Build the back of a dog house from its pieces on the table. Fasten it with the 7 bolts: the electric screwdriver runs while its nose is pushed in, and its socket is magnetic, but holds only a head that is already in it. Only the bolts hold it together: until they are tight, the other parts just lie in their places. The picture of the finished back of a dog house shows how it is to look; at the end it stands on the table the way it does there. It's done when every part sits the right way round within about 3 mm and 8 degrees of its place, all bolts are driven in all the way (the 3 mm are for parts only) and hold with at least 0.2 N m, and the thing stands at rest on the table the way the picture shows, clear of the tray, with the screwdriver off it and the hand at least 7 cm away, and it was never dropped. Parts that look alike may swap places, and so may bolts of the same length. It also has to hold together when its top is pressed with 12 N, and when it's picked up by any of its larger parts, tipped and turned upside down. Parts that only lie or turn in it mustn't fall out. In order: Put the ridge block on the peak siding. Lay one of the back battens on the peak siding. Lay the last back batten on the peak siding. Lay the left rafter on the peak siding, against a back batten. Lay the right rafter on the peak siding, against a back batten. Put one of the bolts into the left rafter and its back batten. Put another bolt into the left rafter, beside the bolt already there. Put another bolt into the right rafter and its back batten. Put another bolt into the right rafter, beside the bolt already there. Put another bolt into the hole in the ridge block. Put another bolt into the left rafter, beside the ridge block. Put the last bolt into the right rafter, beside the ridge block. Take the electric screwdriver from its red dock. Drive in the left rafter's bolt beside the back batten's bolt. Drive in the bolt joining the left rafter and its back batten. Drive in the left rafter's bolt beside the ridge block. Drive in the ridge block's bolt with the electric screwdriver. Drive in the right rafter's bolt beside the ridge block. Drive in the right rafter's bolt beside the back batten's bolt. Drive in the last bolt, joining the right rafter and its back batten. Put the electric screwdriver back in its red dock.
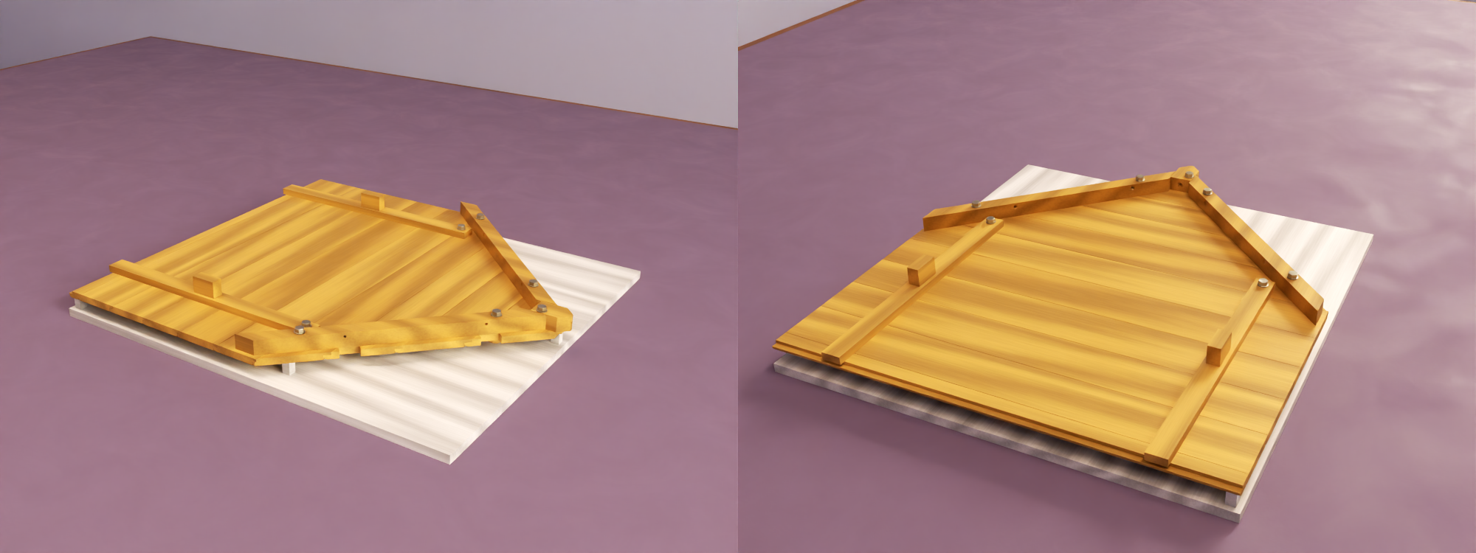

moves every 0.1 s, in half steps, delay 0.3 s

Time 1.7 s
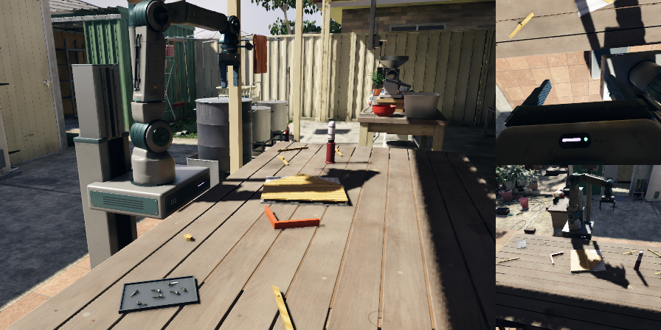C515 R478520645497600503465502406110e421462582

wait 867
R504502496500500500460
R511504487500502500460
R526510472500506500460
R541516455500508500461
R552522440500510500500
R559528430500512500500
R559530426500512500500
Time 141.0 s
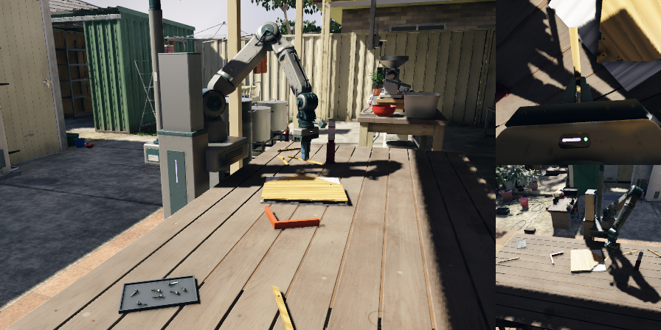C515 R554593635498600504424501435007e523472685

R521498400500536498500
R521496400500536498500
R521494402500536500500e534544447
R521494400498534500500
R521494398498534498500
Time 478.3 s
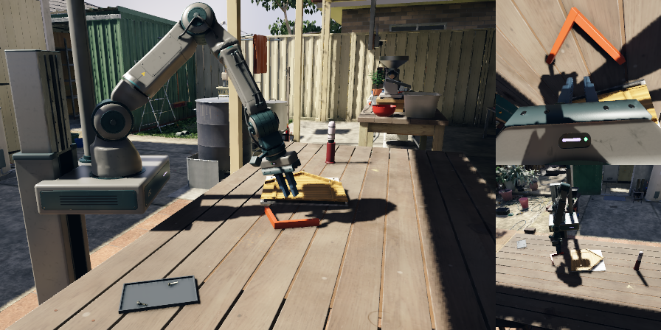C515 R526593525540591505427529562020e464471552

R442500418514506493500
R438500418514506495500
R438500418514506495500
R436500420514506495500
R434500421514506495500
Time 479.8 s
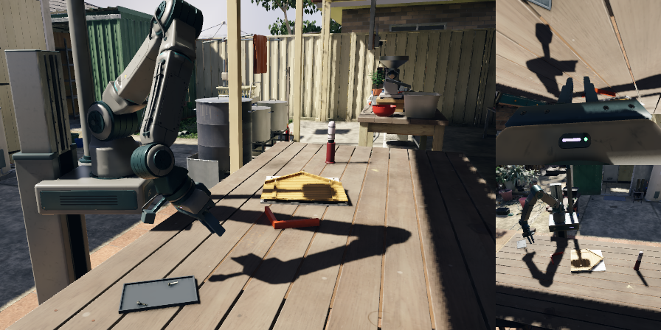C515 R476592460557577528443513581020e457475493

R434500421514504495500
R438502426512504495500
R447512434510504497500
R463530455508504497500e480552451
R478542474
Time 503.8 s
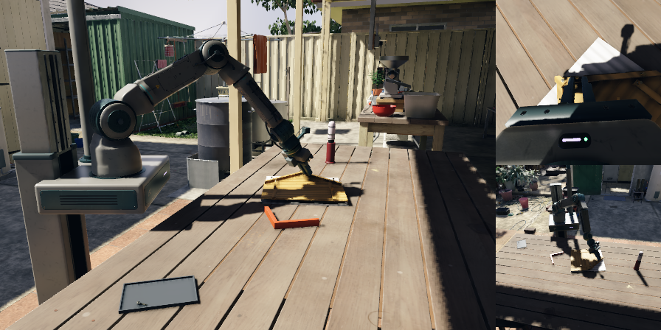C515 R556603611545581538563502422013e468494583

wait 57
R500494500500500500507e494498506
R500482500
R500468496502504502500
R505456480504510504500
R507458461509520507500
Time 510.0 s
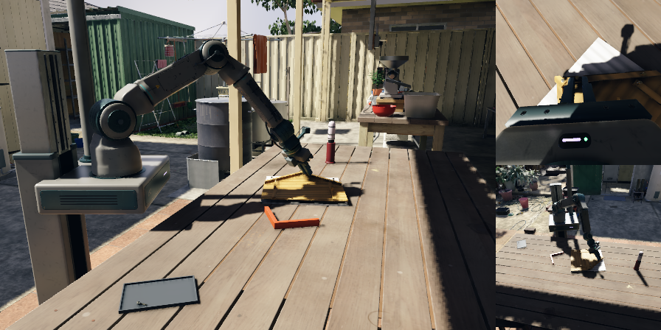C515 R557602611545581538563502422021e468494583

R510472439513534513500
R512488419517544519500
R517496405522550520500
R519500398526554520500
R520500396526556520500e515496465
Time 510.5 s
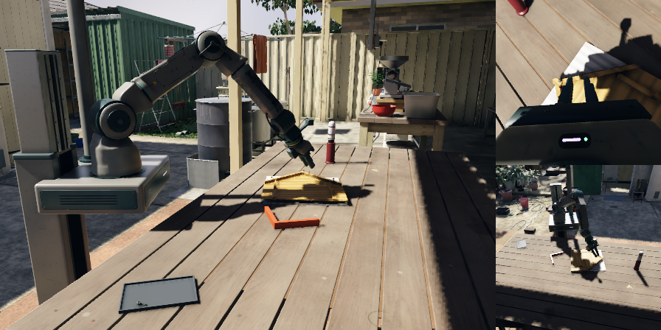C515 R557594603546581536550510414020e466487579

R520500396525558518500
R519500396525558516500
R516500393525558516500
R510500393525558516500
R502500394527556514500
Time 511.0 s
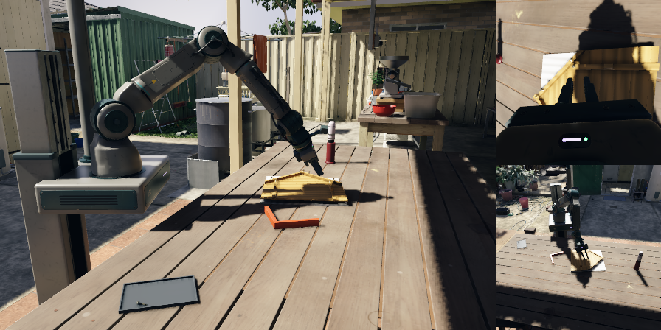C515 R560594577548582531499536407020e470485568

R494498394527556512500e507492461
R486498393525556512500
R478500397525554510500
R470500398525552508500
R463502400523550508500
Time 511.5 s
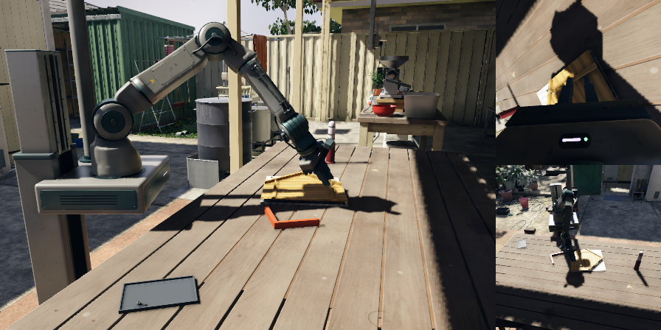C515 R560594550552582525449553432020e473483557

R455500405523548506500
R449502409523546506500e493484462
R447500410520544505500
R443500412520542505500
R440500416520540505500
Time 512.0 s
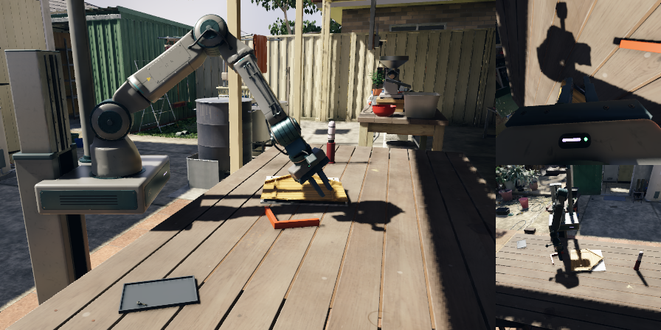C515 R551594525556581517422558477020e473479545

R436500418520540503500
R434502421518538503500
R432500421518538503500
R430498421518536501500
R426498425518534501500
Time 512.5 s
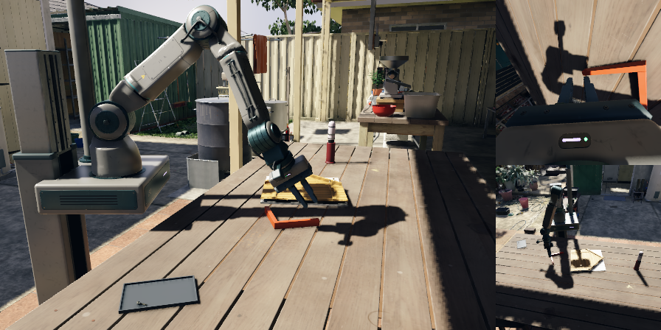C515 R536594504559580511420556520020e470475534

R426500427518534501500
R425500427516534501500
R425502427516532501500
R423500429516530499500
R421500432516530499500
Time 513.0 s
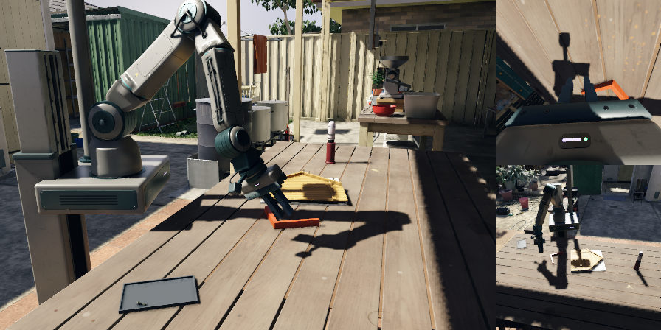C515 R517593484561579505432549555020e465471522

R419500434516530499500e483500453
R421500434516530499500
R421500432516530499500
R421500432516530497500
R423500433516530497500
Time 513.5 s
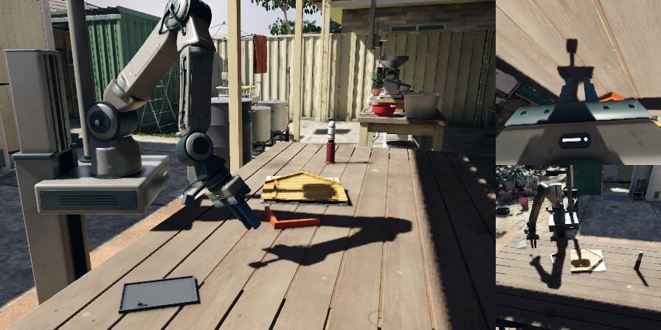C515 R497593466562579499452539578020e460470508

R423500433516530497500
R421500434516530497500
R421500432516530497500
R421500432518530497500
R421500432518530497500e474520446
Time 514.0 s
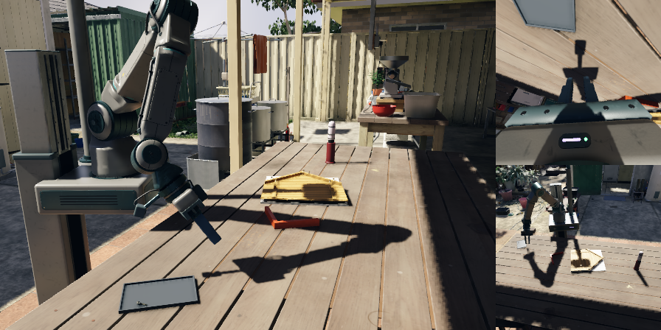C515 R476592449563578493477527594020e454472494

R421500430516530497500
R423500431516528495500
R427504437514526495500
R438516448512524497500
R459532465508516497500
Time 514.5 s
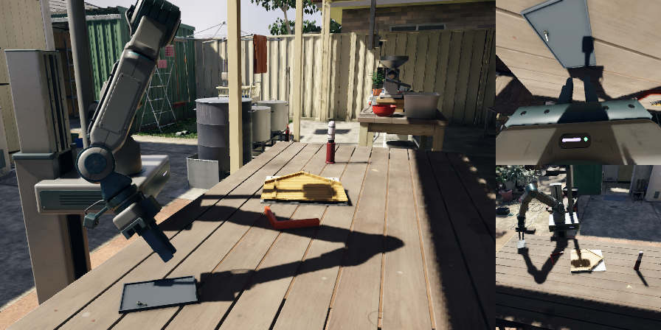C515 R456592430562577487505512599020e446476479

R476544480506510498500
R489542491
R498530496
hold
hold
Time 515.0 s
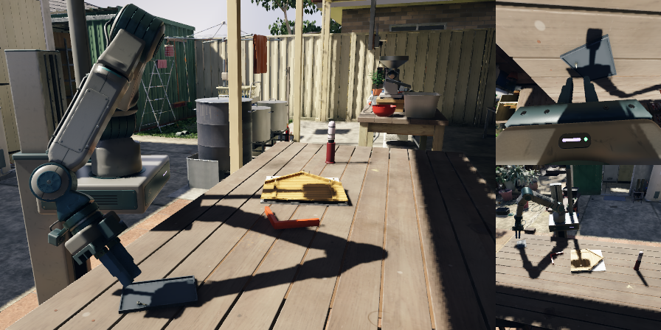C515 R442597418563576484523501597020e439485467

hold
hold
hold
hold
hold
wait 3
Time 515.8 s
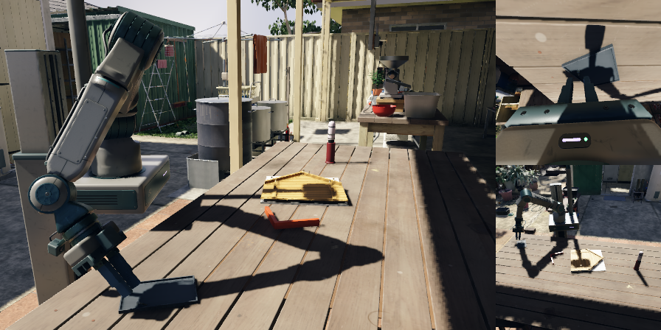C515 R442601418563576484523501597020e439488464

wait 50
R500502500500500500490
R506508500
R512516499
R516520499e516518497
R516522497498502500500
R512520497
R508514497
R502508498
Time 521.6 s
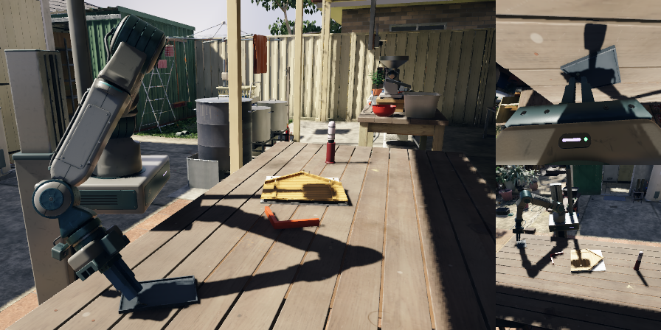C515 R444604418563576484524501597010e441490464

hold
R500502500
R500502500502500500490
hold
R500502500500500500500
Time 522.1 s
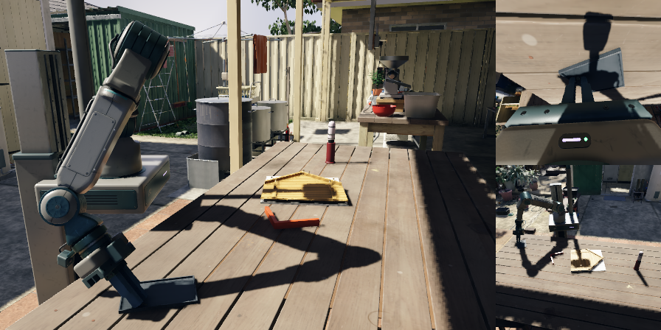C515 R446607417563576483524502597010e443493463

hold
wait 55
R500492500
R500478500
R504458506498496502500
R511444517494490504500
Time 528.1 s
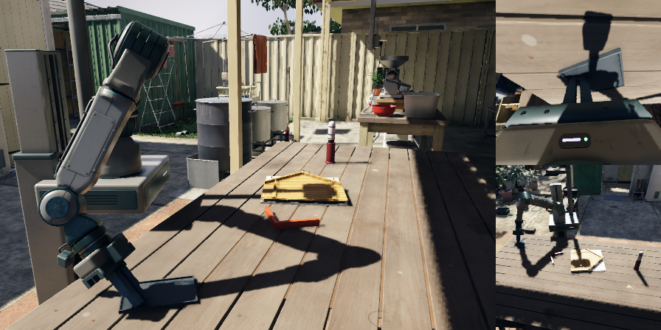C515 R446607417563576483524502597006e442493463

R529450536489482509500
R544468557485470511500
R555484572481462513500
R560494580479458516500e541470569
R564498584479454516500
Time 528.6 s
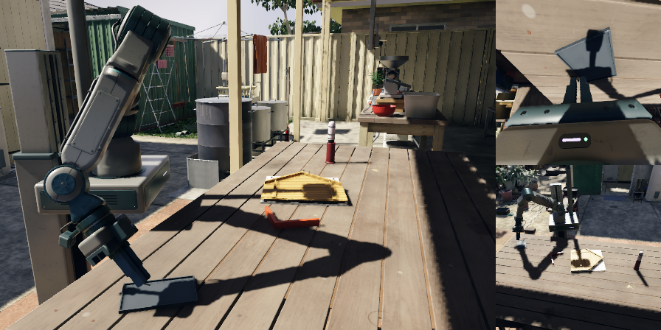C515 R448597421561577484517507598006e443483471

R564500584481454515500
R560500582481454513500
R560500582481452513500
R562498584483452513500
R562498584485452513500
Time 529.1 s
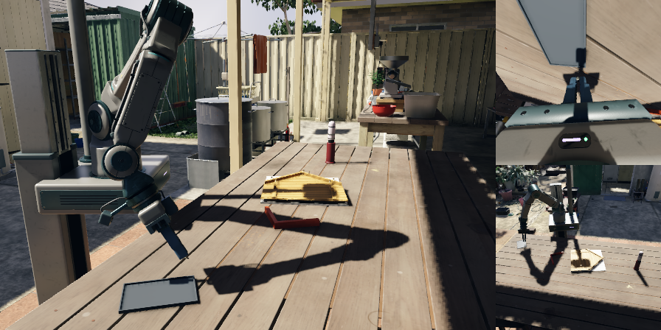C515 R464595442555583492477525594006e453474489

R562498584485452511500
R562500584485452511500
R564498582487450509500e515492567
R564498582487450509500
R562498582489450509500
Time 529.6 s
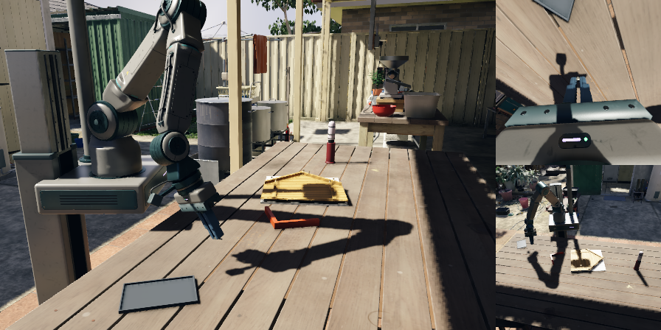C515 R479595463546589501436533569006e459469507

R560496582488450507500
R560496584490448507500
R560498586490446507500
R558498586492444507500
R559498588492442505500
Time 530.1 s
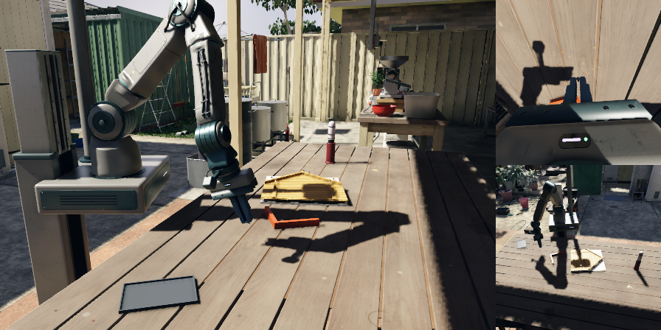C515 R495595484536593509410533528006e462468524

R557498588494442504500e514516555
R557498588494440504500
R555496588496438502500
R553496588498436500500
R551496589500432500500
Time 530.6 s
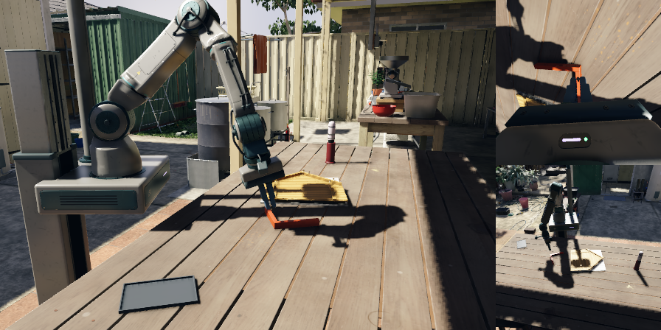C515 R511594506524596518407528476006e465470538

R549498591500430500500
R545500591504428498500
R543498593506428496500e522528520
R539498591508428495500
R535500590510428495500
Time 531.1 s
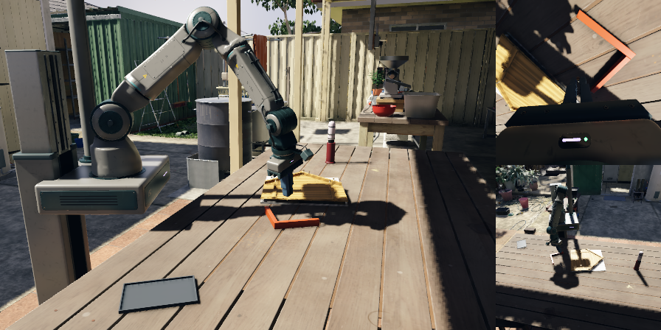C515 R526593527509596525438525426006e469475547

R530498584512428493500
R528496582513428491500
R524496580515428489500
R518496579517430489500
R512496577519430487500e520534505
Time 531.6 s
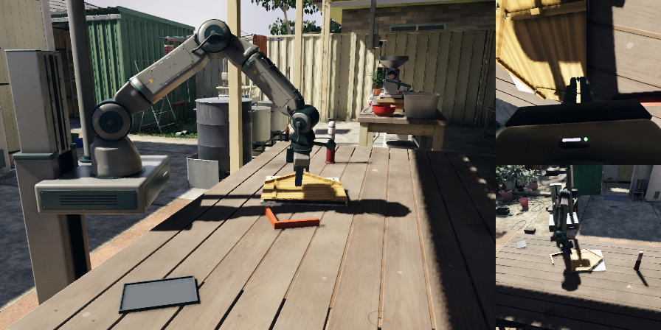C515 R538593550493594533499533406006e475483550

R508496576523430486500
R503496574525432486500
R503496568525434484500
R501496568527434482500
R501496568529434482500
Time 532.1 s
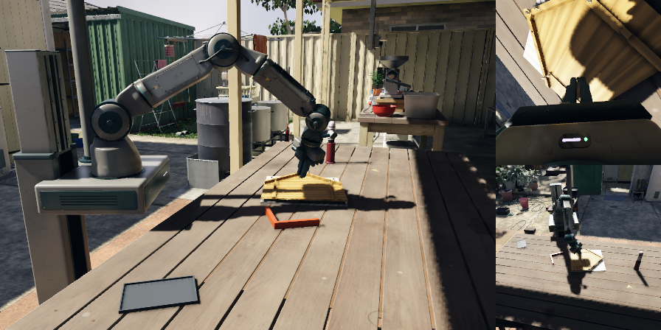C515 R545593571479590538560543432006e480492550

R501496568531436480500
R501496568535438479500
R501496570537440479500
R501496570536440477500
R501498566536444477500
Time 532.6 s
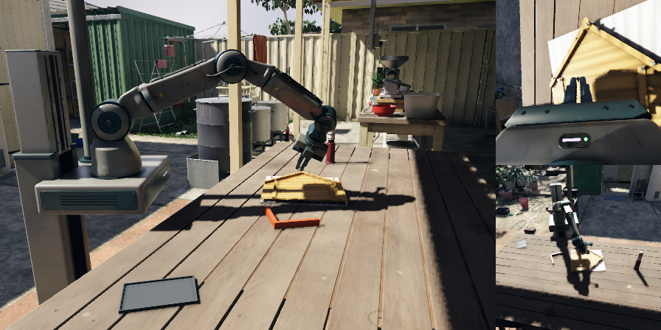C515 R547592591468584544592539492006e485503550

R501502562534450477500
R502516550529460482500
R501530536523472486500
R502536522514484493500
R501534510506494498500
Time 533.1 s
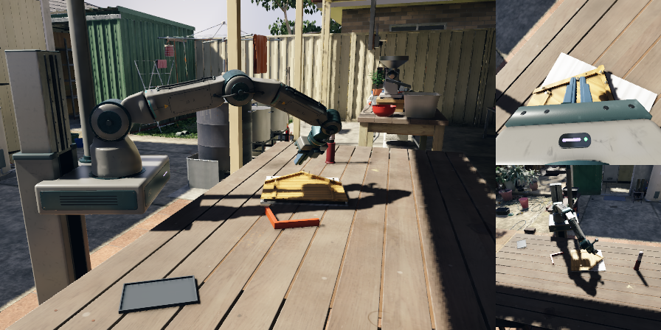C515 R549592610459576550586513550006e490519553

R500522504
hold
R500500498
hold
hold
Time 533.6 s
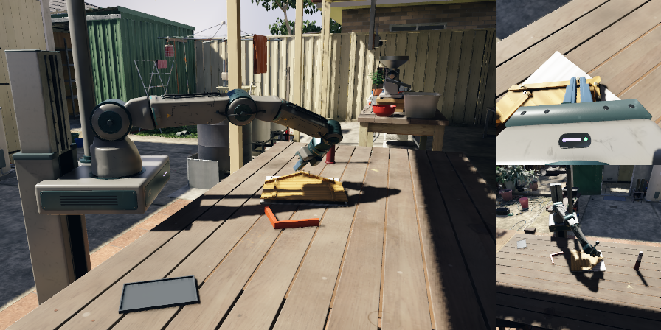C515 R549599616456573552578502563006e491533556

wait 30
R500500500
R500502500
R500504500
R500506502
R500506502
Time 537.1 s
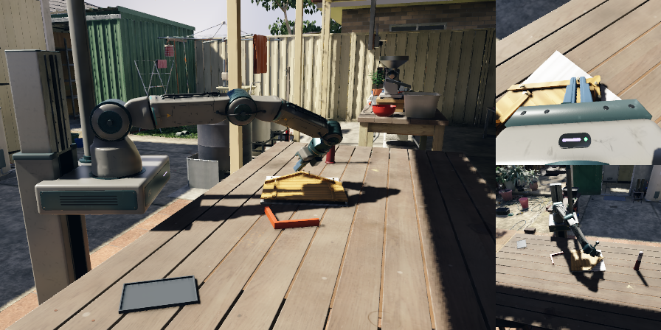C515 R549599616457573552578502562006e491533556

R500506500
R500506498
R500508500
R500508500
R498508500
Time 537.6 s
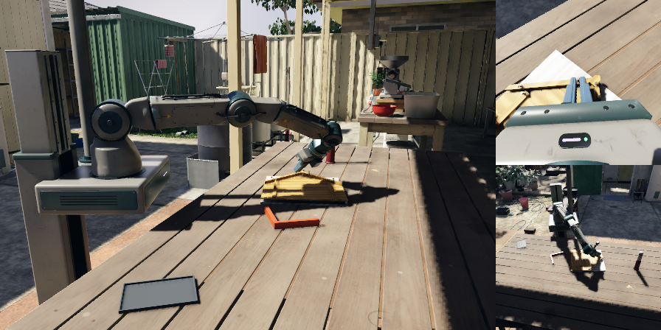C515 R549601616457573552578502562006e491534557

hold
hold
R500500500500500500514
R500500500500498500507
hold
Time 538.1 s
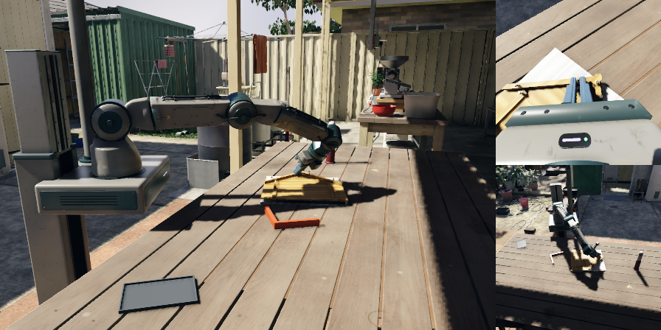C515 R549603616457573552578502562006e491535557

hold
hold
hold
hold
hold
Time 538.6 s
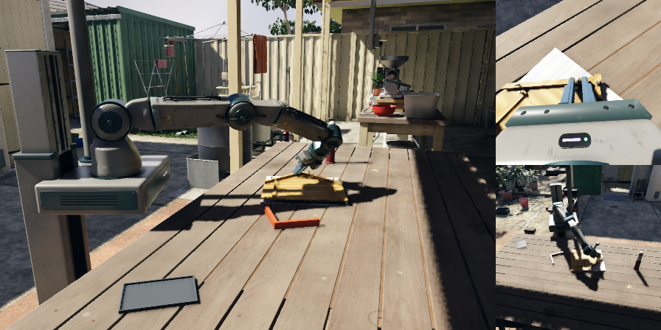C515 R549603616456573552578502563013e491536557

hold
hold
hold
hold
hold
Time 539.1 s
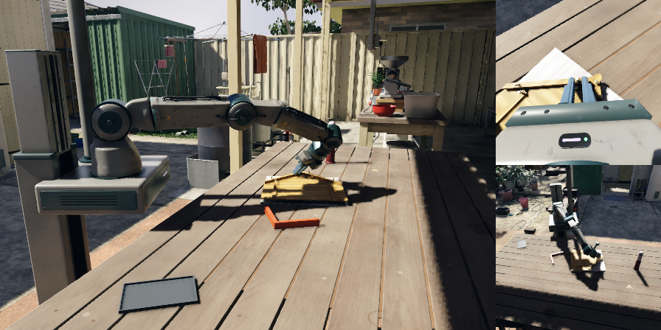C515 R549603616456573552578502563013e491536557

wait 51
R500498500
R500492500
R500482500
R500468498
R500460498
R500466498
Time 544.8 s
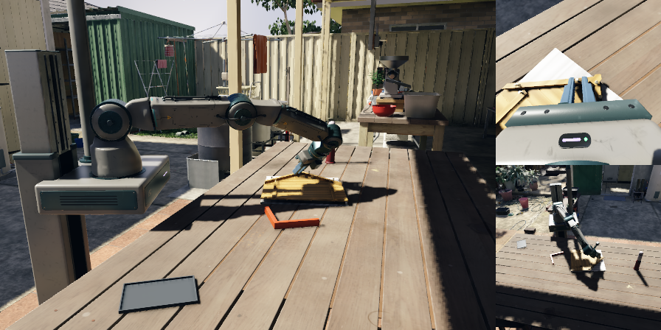C515 R549602616456573552578502563013e491536557

R500476500
hold
R500496500
hold
hold
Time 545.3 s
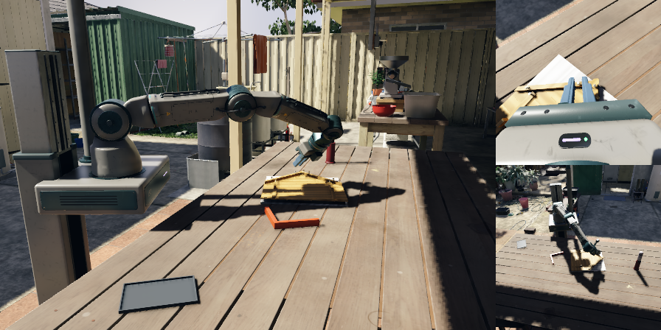C515 R549594616456573552578502563013e491529556

hold
B500500502
R497500508 B500500508
R488500523500498500500 B500500519
R477500540500492500500 B500500532
R470500550500490500500 B500500543
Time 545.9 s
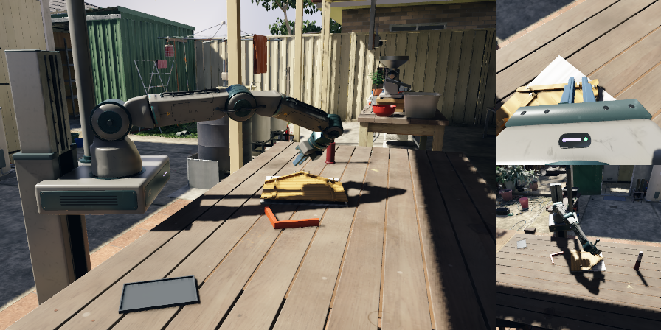C515 R549594617456573552578502563013e491529556

R466500553500490500500 B500500551
R467498545500492500500 B500500558
R469498536500492500500 B500500564
R470500532500494500500 B500500571
R472500528500494500500 B500500576
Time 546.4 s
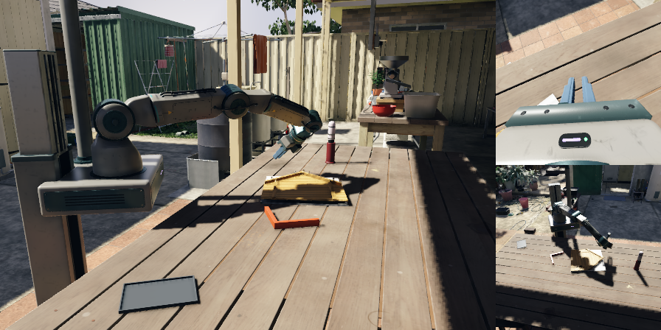C515 R528594650446573542563502578013e485530575

R474500522500494500500 B500500580
R477500516 B500500582
R485500509500498500500 B500500582
R492498505 B500500581
R498500500 B500500579
